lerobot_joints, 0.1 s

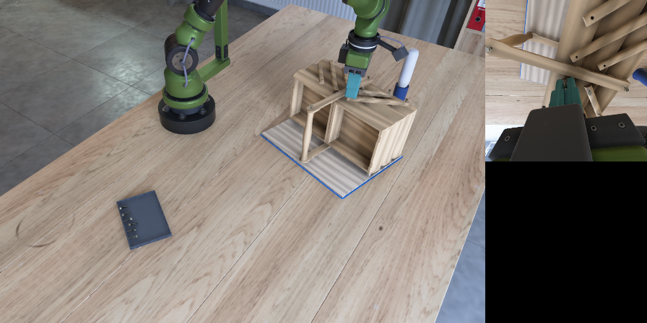R joints -46 30 -42 84 -5 87 144, 440 134 953, 0 1 -100, -21 98 1, 6. Camera 708 -728 1533, -41 59 -69, 82 57 1
{"j1.pos": -45.7, "j2.pos": 30.3, "j3.pos": -41.8, "j4.pos": 83.7, "j5.pos": -4.8, "j6.pos": 87.4, "j7.pos": 144.0, "grip.pos": 6}

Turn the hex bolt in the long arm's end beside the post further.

{"j1.pos": -45.6, "j2.pos": 30.3, "j3.pos": -41.7, "j4.pos": 83.7, "j5.pos": -4.8, "j6.pos": 87.5, "j7.pos": 143.7, "grip.pos": 21}
